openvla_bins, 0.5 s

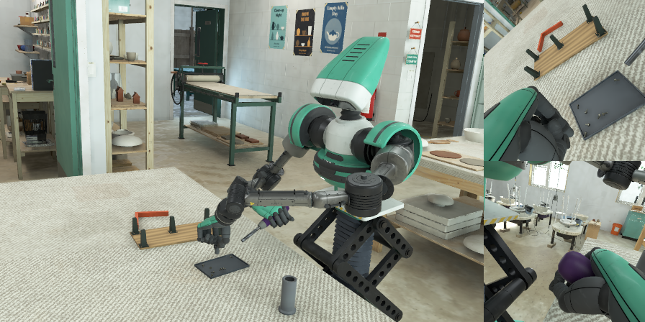R 158 225 1542, 56 80 23, 53 -13 -84, 0, tips 35 62 103, 20 35 71, 5 36 68, -9 32 63, -22 31 60. L -75 264 1319, -4 97 25, 61 22 -76, 0, tips 21 -44 81, 17 -47 124, 6 -43 74, -10 -40 66, -22 -39 60. Base. Camera 686, 5 -97 -25

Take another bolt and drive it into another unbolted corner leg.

125 161 137 128 128 128 0 128 128 128 129 128 129 128 128 128 128 128 128 129 129 129 128 128 128 128 128 128 0 128 128 128 128 128 128 128 128 128 128 128 128 128 128 128 128 128 128
